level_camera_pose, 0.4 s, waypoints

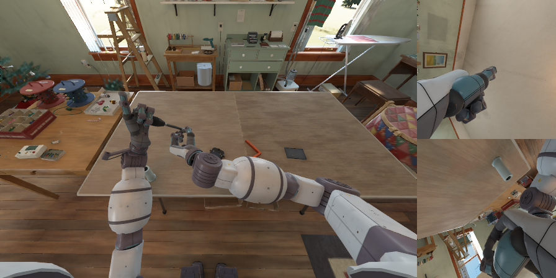R -115 434 424, -10 -16 98, -84 54 0, 0, tips 26 51 133, 28 66 135, 9 56 78. L -181 271 335, 65 -70 -29, 5 42 -91, 0, tips 87 -116 98, 31 -45 91, 7 -42 81. Base. Head 0 50. Camera 1491, 0 77 64, 100 0 0
R471609356490484598416554500000t500500500i500500500m500500500 L455568334565430471505542409000t500500500i500500500m500500500 B500500500 E500500

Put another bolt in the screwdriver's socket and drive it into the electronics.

R471607355490484598415553500000t499504498i501496498 L455568334564429471504541409000t496498500i501500495m500498495 E500501
